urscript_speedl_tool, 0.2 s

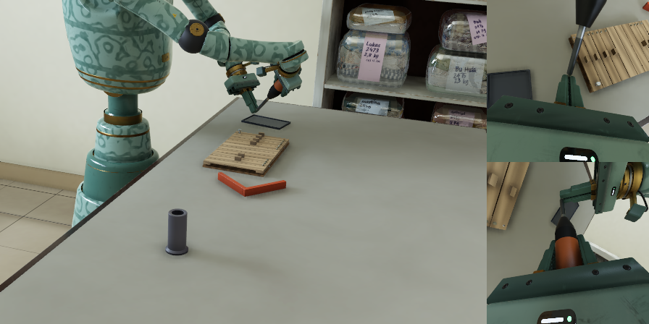R 146 468 1984, -7 65 76, -50 -68 54, 37. L 69 561 2050, 46 74 -49, -73 0 -68, 2. Base. Camera 643, 2 34 94, 100 -6 0

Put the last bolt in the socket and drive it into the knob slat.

speedl(in_tool([0.000, 0.000, 0.000, 0.00, 0.00, 0.00]), a=5) # right
rq_move(255) # right
speedl(in_tool([0.035, -0.001, 0.002, 0.00, 0.00, 0.00]), a=5) # left
rq_move(246) # left
set_base([0.000, 0.000, 0.00])
